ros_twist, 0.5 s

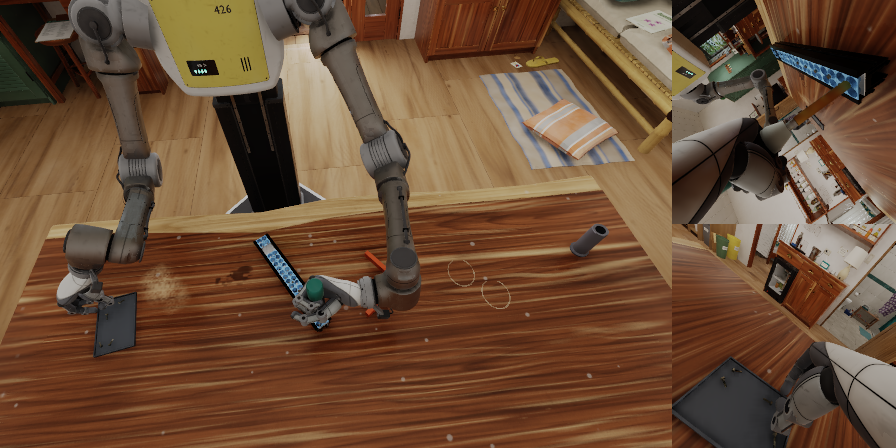R 573 -376 35, 6 9 -99, 24 -97 -7, 0, tips 18 39 122, 19 62 124, 7 47 80, -11 44 71. L 712 126 168, 61 -79 -5, 80 60 3, 0, tips 22 -63 116, 22 -40 73, 5 -39 73, -10 -36 66. Base. Camera 954 203 869, -56 4 -83, 11 99 -2

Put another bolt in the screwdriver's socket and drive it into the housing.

right_twist: {linear: {x: 0.000, y: 0.000, z: 0.000}, angular: {x: 0.00, y: 0.00, z: 0.00}}
right_gripper: {position: 0.000}
right_thumb: {thumb_x: 0.000, thumb_y: 0.000, thumb_z: 0.000}
right_index: {index_x: 0.000, index_y: 0.000, index_z: 0.000}
right_middle: {middle_x: 0.000, middle_y: 0.000, middle_z: 0.000}
right_ring: {ring_x: 0.000, ring_y: 0.000, ring_z: 0.000}
left_twist: {linear: {x: 0.000, y: 0.000, z: 0.000}, angular: {x: 0.00, y: 0.00, z: 0.00}}
left_gripper: {position: 0.000}
left_thumb: {thumb_x: 0.000, thumb_y: 0.000, thumb_z: 0.000}
left_index: {index_x: -0.001, index_y: -0.001, index_z: 0.003}
left_middle: {middle_x: 0.000, middle_y: 0.000, middle_z: 0.000}
left_ring: {ring_x: 0.000, ring_y: 0.000, ring_z: 0.000}
cmd_vel: {linear: {x: 0.000, y: 0.000}, angular: {z: 0.000}}
